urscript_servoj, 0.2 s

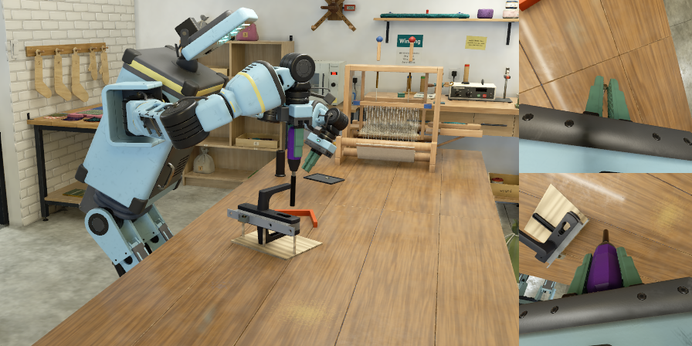R joints 118 51 -67 88 -89 115 7, 531 -350 326, 0 0 -100, 50 -87 0, 34. L joints 91 53 -67 86 -75 106 -89, 455 314 123, -46 -28 -84, -77 59 22, 8. Torso joints 412. Base. Camera 797 -1804 637, -23 94 -24, 97 24 1
servoj([2.0654, 0.8956, -1.1666, 1.5377, -1.5609, 2.0082, 0.1265]) # right
rq_move(177) # right
servoj([1.5880, 0.9210, -1.1728, 1.4966, -1.3176, 1.8461, -1.5602]) # left
rq_move(236) # left
set_torso([0.412])
set_base([0.000, 0.000, 0.0000])

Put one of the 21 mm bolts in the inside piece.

servoj([2.0665, 0.8951, -1.1660, 1.5375, -1.5600, 2.0096, 0.1270]) # right
rq_move(255) # right
servoj([1.5966, 0.8499, -1.1852, 1.5237, -1.2138, 1.8420, -1.4868]) # left
rq_move(254) # left
